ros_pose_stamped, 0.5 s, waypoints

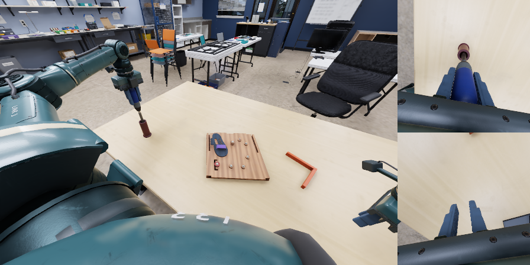R 440 -260 130, 0 0 -100, 87 -49 0, 21. L 387 620 229, 0 0 -100, 100 0 0, 32. Base. Head 35 43. Camera 97 48 548, 60 42 -68, 57 -82 0
right_pose: {position: {x: 0.4400, y: -0.2595, z: 0.1303}, orientation: {x: 0.864, y: 0.503, z: 0.001, w: 0.000}}
right_gripper: {position: 0.0214}
left_pose: {position: {x: 0.3870, y: 0.6204, z: 0.2293}, orientation: {x: -0.708, y: -0.706, z: 0.000, w: 0.002}}
left_gripper: {position: 0.0318}
base: {forward: 0.0000, left: 0.0000, turn_left: 0.000}
head: {pan: 0.612, tilt: 0.750}

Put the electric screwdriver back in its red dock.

right_pose: {position: {x: 0.4401, y: -0.2596, z: 0.1304}, orientation: {x: 0.864, y: 0.503, z: 0.001, w: -0.005}}
left_pose: {position: {x: 0.3869, y: 0.6216, z: 0.1633}, orientation: {x: -0.708, y: -0.706, z: -0.001, w: 0.001}}
left_gripper: {position: 0.0002}
base: {forward: 0.0000, left: -0.0001, turn_left: 0.000}
head: {pan: 0.610, tilt: 0.750}
